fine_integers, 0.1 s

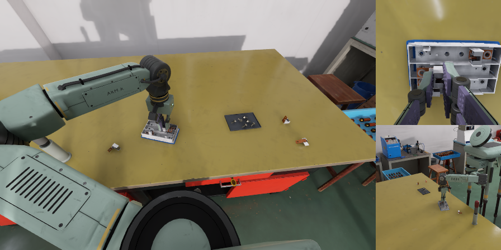R 631 46 65, 1 2 -100, 33 94 2, 11. Base. Camera 232 -8 540, 63 -7 -77, -11 -99 0
63097,4582,6539,5261,30928,257,1140,0,0,0

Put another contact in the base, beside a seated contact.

63095,4579,6277,5260,30930,258,1,1,23,1
